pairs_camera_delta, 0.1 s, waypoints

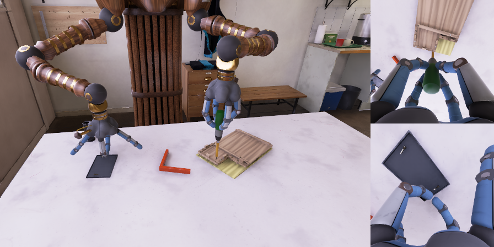R -352 131 1005, -1 88 48, -15 -48 86, 4, tips 0 -12 163, 143 0 160, 0 12 163, -146 0 157. L 135 -1 871, -3 88 48, 98 -8 21, 30, tips 0 25 178, 26 0 178, 1 -24 178, -23 0 178. Base. Camera 629, 1 -88 -48

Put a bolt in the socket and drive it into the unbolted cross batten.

R: position x=+1 y=+0 z=+0 grip=+1 thumb thumb_x=+0 thumb_y=+0 thumb_z=+0 index index_x=+3 index_y=+0 index_z=-3 middle middle_x=+0 middle_y=+0 middle_z=+0 | L: position x=-1 y=+5 z=+5 grip=-16 thumb thumb_x=+4 thumb_y=-27 thumb_z=-17 index index_x=-43 index_y=+1 index_z=-31 middle middle_x=+1 middle_y=+39 middle_z=-28 ring ring_x=+28 ring_y=+1 ring_z=-18 | base forward=+0 left=+1 turn_left=+0.0
